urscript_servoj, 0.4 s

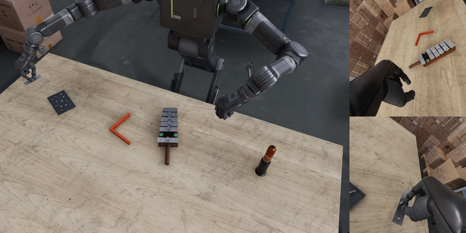R joints 51 64 -51 42 82 -42 -8, 509 -688 90, 0 0 -100, 94 -35 0, 0, tips 15 37 124, 16 56 125, 6 44 66, -10 42 59, -21 41 53. L joints 54 63 -39 92 98 -78 -40, 474 329 249, 0 0 -100, -50 87 0, 6, tips 15 -31 124, 15 -63 126, 7 -43 74, -10 -41 66, -22 -39 59. Torso joints 323. Base. Camera 1193 425 1083, -58 -25 -77, -40 91 1
servoj([0.8953, 1.1090, -0.8843, 0.7290, 1.4339, -0.7380, -0.1469]) # right
rq_move(255) # right
set_thumb([0.015, 0.037, 0.124]) # right
set_index([0.016, 0.056, 0.125]) # right
set_middle([0.006, 0.044, 0.066]) # right
set_ring([-0.010, 0.042, 0.059]) # right
set_little([-0.021, 0.041, 0.053]) # right
servoj([0.9435, 1.1024, -0.6772, 1.5981, 1.7122, -1.3683, -0.6954]) # left
rq_move(238) # left
set_thumb([0.015, -0.031, 0.124]) # left
set_index([0.015, -0.063, 0.126]) # left
set_middle([0.007, -0.043, 0.074]) # left
set_ring([-0.010, -0.041, 0.066]) # left
set_little([-0.022, -0.039, 0.059]) # left
set_torso([0.323])
set_base([0.000, 0.000, 0.0000])

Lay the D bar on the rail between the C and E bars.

servoj([0.8971, 1.1001, -0.8783, 0.7032, 1.4462, -0.7382, -0.1747]) # right
set_thumb([0.016, 0.042, 0.122]) # right
set_index([0.017, 0.050, 0.124]) # right
set_middle([0.006, 0.044, 0.067]) # right
set_little([-0.021, 0.040, 0.054]) # right
servoj([0.9491, 1.0970, -0.6803, 1.6065, 1.7041, -1.3694, -0.6804]) # left
set_index([0.015, -0.062, 0.126]) # left
set_middle([0.007, -0.043, 0.073]) # left
set_little([-0.021, -0.039, 0.058]) # left
set_base([-0.001, 0.102, -0.0018])
